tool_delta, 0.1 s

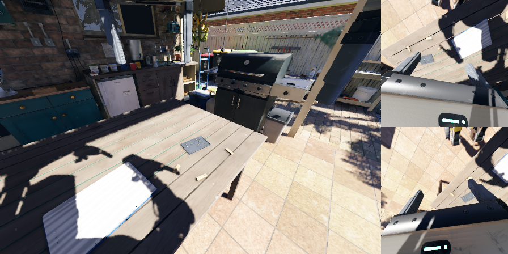R 258 64 184, 0 100 0, -99 0 -12, 110. L -68 21 269, 0 100 0, -99 0 -12, 110. Base. Head -2 34. Camera 500, 0 56 83, 100 0 0

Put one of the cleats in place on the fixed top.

R492509500500500497500 L501512500500500497500 B515501562
